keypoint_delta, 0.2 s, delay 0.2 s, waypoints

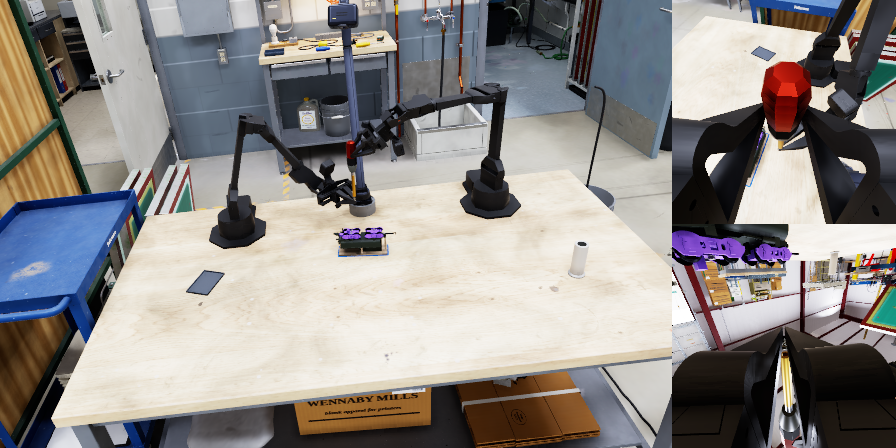R -17 857 1548, 68 -2 -74, 74 0 68, 2. L -5 684 1542, -81 57 -14, -18 -1 98, 30. Camera 1003, -5 52 85, 100 9 0

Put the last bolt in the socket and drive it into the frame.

R500500501502501502496501496 L501507499501499492497499511
